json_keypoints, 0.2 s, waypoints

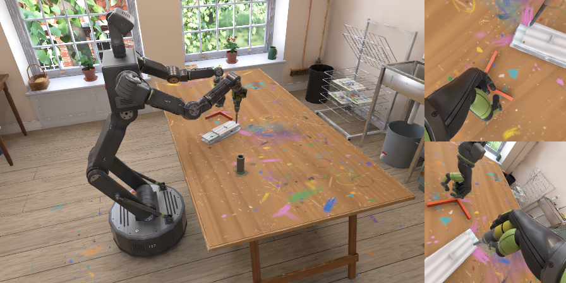R 634 -20 194, 2 5 -100, 64 77 5, 26, tips 16 27 124, 25 68 125, 6 69 125, -10 43 56, -22 42 51. L 548 198 83, -67 -14 -73, -74 23 63, 3, tips 18 -34 106, 18 -60 108, 7 -44 74, -10 -40 66, -21 -39 60. Base. Camera 92 -1551 980, 20 81 -55, 96 -26 -3
{"right": {"points": [631.7, -25.7, 313.4, 618.9, -37.6, 192.5, 648.1, -2.4, 194.6], "thumb": [15.7, 27.5, 123.7], "index": [24.7, 67.6, 125.0], "middle": [5.7, 69.0, 125.2], "ring": [-10.0, 43.5, 56.2], "little": [-21.6, 41.6, 51.0]}, "left": {"points": [628.8, 215.1, 170.0, 539.6, 200.6, 90.2, 556.8, 195.1, 75.3], "thumb": [17.6, -33.6, 106.0], "index": [18.0, -60.3, 107.9], "middle": [6.5, -43.7, 74.0], "ring": [-9.6, -40.1, 66.3], "little": [-21.2, -39.0, 59.5]}, "base": [0.0, 0.0, 0.000]}

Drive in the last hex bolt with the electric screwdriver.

{"right": {"points": [631.5, -26.1, 308.4, 623.3, -32.0, 187.8, 643.0, -8.2, 189.3], "thumb": [18.8, 53.7, 114.6], "index": [22.2, 54.9, 121.0], "middle": [5.6, 55.3, 119.5], "ring": [-10.2, 42.8, 55.5], "little": [-21.2, 41.5, 51.1]}, "left": {"points": [628.6, 214.6, 170.2, 539.6, 200.2, 90.2, 556.6, 194.8, 75.5], "index": [17.9, -60.4, 107.8], "middle": [6.5, -43.8, 73.5], "ring": [-9.6, -40.2, 65.0], "little": [-21.1, -38.9, 59.5]}, "base": [0.4, 0.0, 0.000]}
